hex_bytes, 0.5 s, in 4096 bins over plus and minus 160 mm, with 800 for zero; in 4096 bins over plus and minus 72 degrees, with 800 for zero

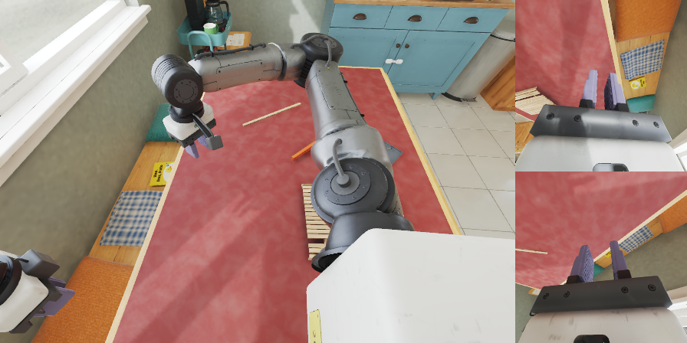R -146 405 371, 0 100 0, -64 0 -77, 30. L -326 406 47, 1 100 1, -85 1 53, 16. Base. Head -85 54. Camera 679, 0 81 59, 100 0 0

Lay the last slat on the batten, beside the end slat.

7656088907EC7FE91A78F800800800800800800D50800800800800800
